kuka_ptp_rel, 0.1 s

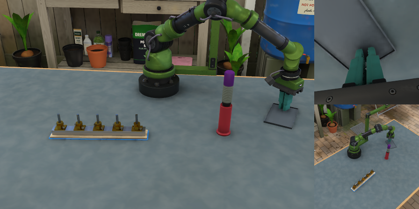R joints -49 52 38 85 -50 62 -52, 127 483 17, -4 4 -100, -75 -66 0, 8. Camera 1293 145 668, -86 -10 -50, -11 99 -1

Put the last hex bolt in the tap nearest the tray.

PTP_REL {A1 0.10, A2 -0.38, A3 0.07, A4 0.12, A5 0.15, A6 0.25, A7 0.06}
GRIP(0.2)
